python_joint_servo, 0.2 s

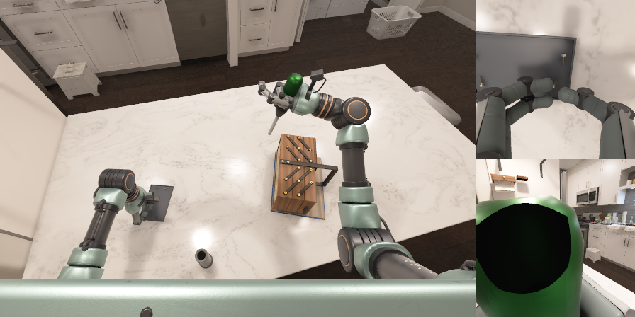R joints 20 7 97 98 -70 25, 571 -55 452, 28 95 15, 96 -29 2, 0, tips 0 6 136, 12 -31 59, -12 -31 61. L joints -4 19 97 18 -94 -3, 391 340 31, -3 1 -100, -100 9 3, 5, tips 0 12 129, 12 -11 130, -12 -10 131. Torso joints 796. Base. Head 0 56. Camera 125 0 785, 56 0 -83, 0 -100 0
right.servo_j([0.354, 0.127, 1.701, 1.702, -1.225, 0.437])
right.gripper.move(0.000)
right.move_thumb(0.000, 0.006, 0.136)
right.move_index(0.012, -0.031, 0.059)
right.move_middle(-0.012, -0.031, 0.061)
left.servo_j([-0.073, 0.330, 1.696, 0.321, -1.641, -0.046])
left.gripper.move(0.005)
left.move_thumb(0.000, 0.012, 0.129)
left.move_index(0.012, -0.011, 0.130)
left.move_middle(-0.012, -0.010, 0.131)
torso.move(0.796)
base.move(0.000, 0.000, 0.000)
head.move(0.001, 0.977)

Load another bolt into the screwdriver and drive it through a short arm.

right.servo_j([0.356, 0.128, 1.706, 1.694, -1.228, 0.447])
right.move_thumb(0.000, 0.014, 0.133)
right.move_index(0.009, 0.011, 0.020)
right.move_middle(-0.009, 0.011, 0.020)
left.servo_j([-0.076, 0.335, 1.696, 0.338, -1.628, -0.304])
left.move_index(0.012, -0.010, 0.131)
head.move(0.001, 0.979)
